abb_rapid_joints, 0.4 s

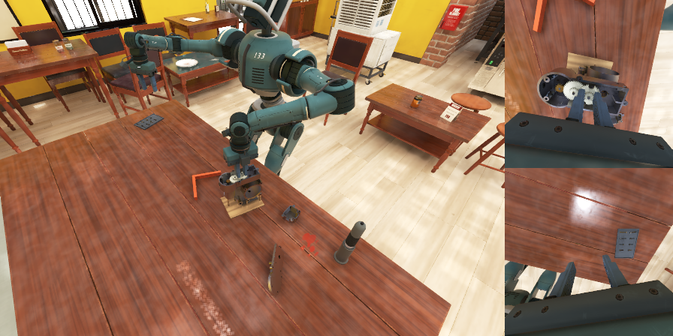R joints 84 59 -67 95 -91 108 6, 469 -340 276, 0 0 -100, 49 -87 0, 50. L joints 113 60 -124 105 -82 75 -67, 444 319 172, 0 0 -100, -96 29 0, 17. Torso joints 385. Base. Camera 806 777 766, -48 -53 -70, -74 67 1
T_ROB_R: MoveAbsJ [84.2,59.4,-66.8,94.8,-91.2,108.4,5.6], vmax, fine, tool0;
T_ROB_R: g_MoveTo 50.2;
T_ROB_L: MoveAbsJ [113.4,60.2,-123.7,104.5,-82.0,74.7,-67.2], vmax, fine, tool0;
T_ROB_L: g_MoveTo 16.7;
Set_torso [385.2];
Set_base [0.0,0.0,0.0];

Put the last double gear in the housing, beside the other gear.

T_ROB_L: MoveAbsJ [113.6,60.3,-123.6,104.2,-81.4,75.2,-67.8], vmax, fine, tool0;
T_ROB_L: g_MoveTo 31.7;
